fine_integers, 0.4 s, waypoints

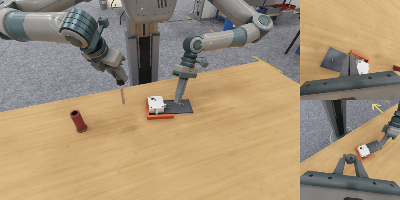R 466 -260 227, -35 35 -87, 71 71 0, 32. L 527 -17 76, 33 -32 -89, 28 -86 42, 3. Base. Camera 994 -313 589, -69 23 -69, 32 95 0
46644,-25990,22726,-10116,-24463,-2734,3232,52688,-1651,7618,26816,4905,3777,266,0,0,0

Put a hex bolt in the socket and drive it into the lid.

49606,-19357,27746,-10105,-24455,-2726,2252,53830,-2221,8979,24526,-795,7984,0,2,2,2
